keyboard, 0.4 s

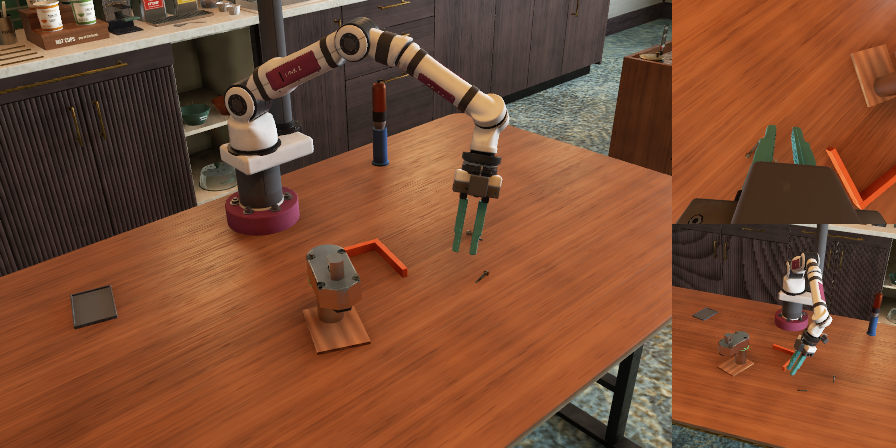R 203 643 1045, -20 92 -33, -97 -15 17, 20. Camera 737, -3 49 87, 100 5 0

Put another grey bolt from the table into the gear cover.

> d28 f11 w21 i2 e21 l8
